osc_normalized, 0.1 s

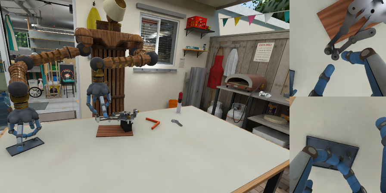R 640 -558 44, 0 1 -100, -6 100 1, 0, tips 0 -9 162, 118 0 176, 0 9 162, -118 0 176. L 666 -161 190, 0 2 -100, -15 99 2, 31, tips 0 25 179, 146 0 158, 0 -25 179, -146 0 158. Base. Camera 1549 -221 540, -89 36 -27, 36 93 7

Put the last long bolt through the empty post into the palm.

[0.011, 0.075, 0.065, 0.062, 0.024, -0.057, 1.00, 0.000, 0.000, 0.000, 0.000, 0.000, 0.000, 0.000, 0.000, 0.000, 0.000, 0.000, 0.000, -0.028, 0.115, 0.021, -0.005, 0.002, -0.008, 0.68, 0.000, 0.000, 0.000, 0.000, 0.000, 0.000, 0.000, 0.000, 0.000, 0.000, 0.000, 0.000, 0.000, 0.000, 0.000]
